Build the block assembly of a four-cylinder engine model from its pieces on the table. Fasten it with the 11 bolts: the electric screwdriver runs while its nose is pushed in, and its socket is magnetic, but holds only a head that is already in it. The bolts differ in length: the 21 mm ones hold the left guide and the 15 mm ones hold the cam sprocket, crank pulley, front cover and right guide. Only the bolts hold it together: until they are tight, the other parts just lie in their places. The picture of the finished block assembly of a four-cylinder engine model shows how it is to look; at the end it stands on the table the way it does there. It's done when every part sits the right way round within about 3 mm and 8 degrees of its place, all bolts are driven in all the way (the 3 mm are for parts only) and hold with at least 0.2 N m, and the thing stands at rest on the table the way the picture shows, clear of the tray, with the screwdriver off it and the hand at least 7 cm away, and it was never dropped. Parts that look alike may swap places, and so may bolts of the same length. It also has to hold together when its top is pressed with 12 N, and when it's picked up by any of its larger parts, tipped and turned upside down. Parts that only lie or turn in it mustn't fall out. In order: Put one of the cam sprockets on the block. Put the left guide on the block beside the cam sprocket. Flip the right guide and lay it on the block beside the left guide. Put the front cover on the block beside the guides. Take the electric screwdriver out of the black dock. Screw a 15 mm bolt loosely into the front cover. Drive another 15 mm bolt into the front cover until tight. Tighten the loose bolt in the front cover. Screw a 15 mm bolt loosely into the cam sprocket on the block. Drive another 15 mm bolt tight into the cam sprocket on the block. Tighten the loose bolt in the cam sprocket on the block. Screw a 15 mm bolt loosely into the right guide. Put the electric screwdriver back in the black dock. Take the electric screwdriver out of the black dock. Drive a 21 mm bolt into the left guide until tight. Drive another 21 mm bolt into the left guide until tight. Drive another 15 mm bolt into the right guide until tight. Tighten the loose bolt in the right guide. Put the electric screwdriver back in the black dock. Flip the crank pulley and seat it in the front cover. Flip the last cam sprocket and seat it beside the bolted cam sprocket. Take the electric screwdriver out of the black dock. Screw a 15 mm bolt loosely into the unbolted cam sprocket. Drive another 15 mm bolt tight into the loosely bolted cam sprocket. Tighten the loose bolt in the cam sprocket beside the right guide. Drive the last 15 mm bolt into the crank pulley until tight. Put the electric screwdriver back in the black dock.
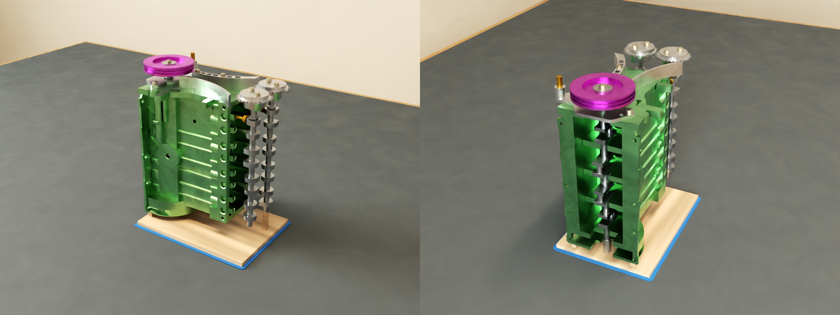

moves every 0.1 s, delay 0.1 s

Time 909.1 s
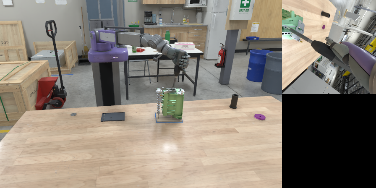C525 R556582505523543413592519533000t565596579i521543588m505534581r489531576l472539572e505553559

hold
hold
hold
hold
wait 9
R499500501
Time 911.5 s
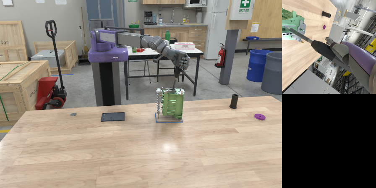C525 R556584504523543413592519533000t565596579i521543588m505534581r489531576l472539572e505554558

R499497501r500499495
R500498501
hold
hold
R499499501i500498495
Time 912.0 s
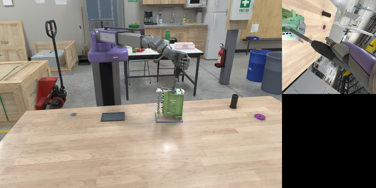C525 R557584504523543413592519533000t565596579i521543588m505534581r489531576l472539572e506554558

hold
R498499501
hold
R498498502
R498498502
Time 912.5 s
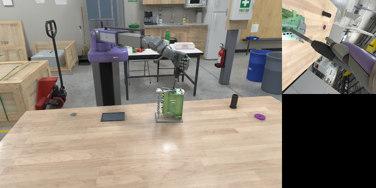C525 R556584504523543413592519533000t565596579i521543588m505534581r489531576l472539572e505555558

hold
hold
hold
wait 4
R497497502500499499500
R496497504499499498500
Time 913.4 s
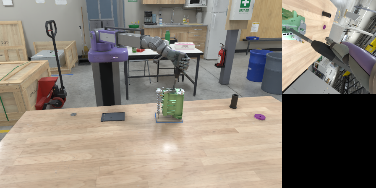C525 R556584504523543413592519533000t565596579i521543588m505534581r489531576l472539572e505555558

R494497505498499497500
R494497505497500496500
R494497505497500496500
R494497505497500497500
R493497505497500497500
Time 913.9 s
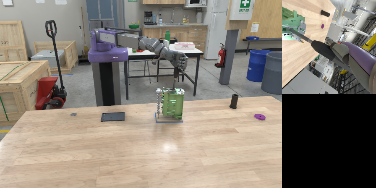C525 R554584506526537411593515533000t565596579i521543588m505534581r489531576l472539572e501558561

R493497506498500496500
R493497506498500496500
R493496505497500497500
R493497504497500497500
hold
